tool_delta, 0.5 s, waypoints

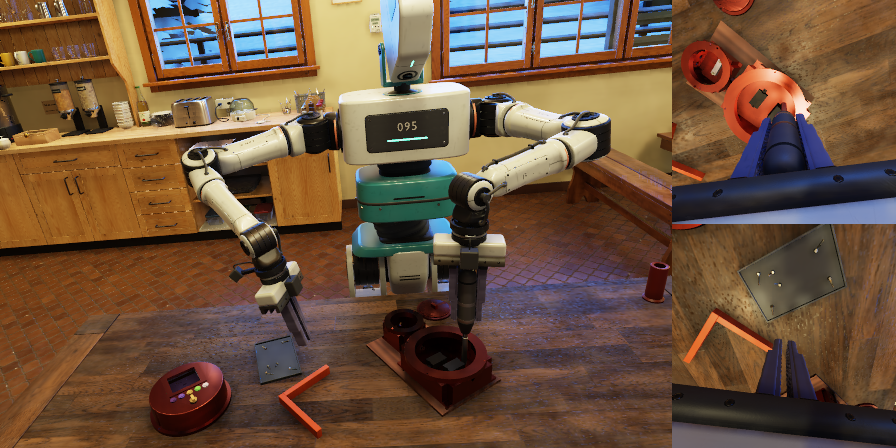R -138 635 832, 24 97 -2, 32 -6 95, 7. L 210 551 760, -2 100 -1, 98 2 -22, 36. Base. Camera 718, -4 40 92, 100 10 0

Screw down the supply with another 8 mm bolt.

R561461513513518569501 L500500499500500500464 B500500500
